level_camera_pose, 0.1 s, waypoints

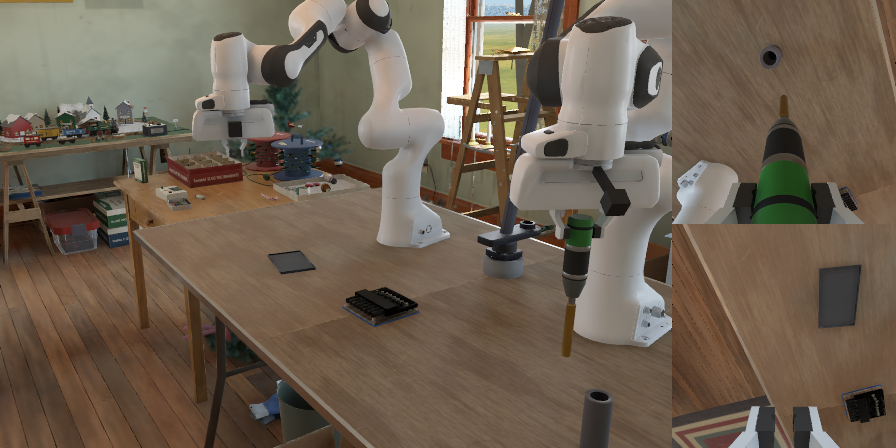R -260 315 1644, 0 100 0, 97 0 24, 12. L 341 292 896, -1 100 1, -100 -1 -5, 35. Camera 635, -1 30 96, 100 2 0
R435579661500600500597500524012 L585573474499600501400499495035

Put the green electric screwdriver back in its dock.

R435579661500600500597500525012 L591573461499600500401499489000
